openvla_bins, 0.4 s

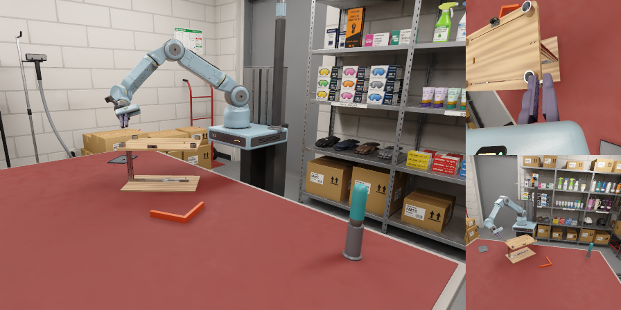R -478 -132 1321, 25 81 -53, -96 28 -2, 7. Base. Camera 450, 1 -97 -26

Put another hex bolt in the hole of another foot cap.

149 141 64 68 108 155 27 128 128 128
